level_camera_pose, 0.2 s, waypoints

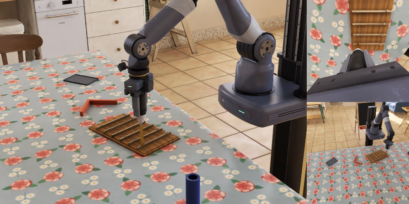R -64 624 1377, -1 100 0, 49 0 87, 36. Base. Camera 773, -1 40 92, 100 3 0
R484656594499600500549500587036 B500500500

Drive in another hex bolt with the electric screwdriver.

R484659594500600500549500587000
